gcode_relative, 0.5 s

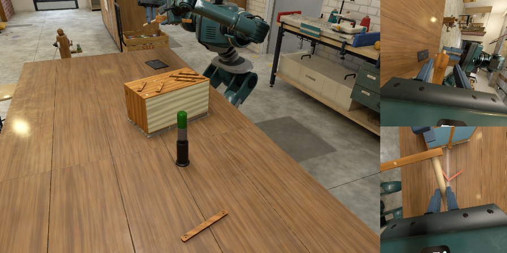R 455 -5 1084, 18 39 -90, 98 -7 17, 15. L 454 104 1123, 1 -92 -39, -18 -39 90, 50. Base. Camera 1155 1253 1373, -51 -68 -53, -80 60 0

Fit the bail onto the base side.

T1 G91 G1 X-0.3 Y1.3 Z0.6 A0.0 B0.0 C0.0 S0.0
T2 G91 G1 X1.1 Y-5.3 Z-4.9 A0.3 B0.4 C0.0 S42.6
